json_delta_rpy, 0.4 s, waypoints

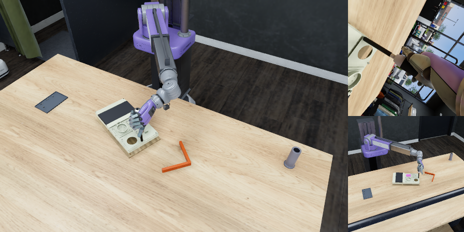R 810 340 179, 42 -85 -31, 87 47 -12, 0, tips 65 96 79, 21 44 87, 5 36 82, -11 34 78, -28 40 74. Base. Camera 1425 892 1021, -62 -33 -71, -48 88 1

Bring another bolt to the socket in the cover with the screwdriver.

{"arm": {"position": {"x": 0.3, "y": 1.7, "z": 1.6}, "rotation": {"roll": -0.7, "pitch": -0.2, "yaw": 0.0}, "thumb": {"thumb_x": -0.7, "thumb_y": -0.9, "thumb_z": 1.8}, "index": {"index_x": 0.1, "index_y": -1.2, "index_z": -3.7}, "middle": {"middle_x": 0.1, "middle_y": 0.1, "middle_z": -4.4}, "ring": {"ring_x": 0.0, "ring_y": -0.7, "ring_z": -4.7}, "little": {"little_x": 0.0, "little_y": -0.5, "little_z": -1.4}}}
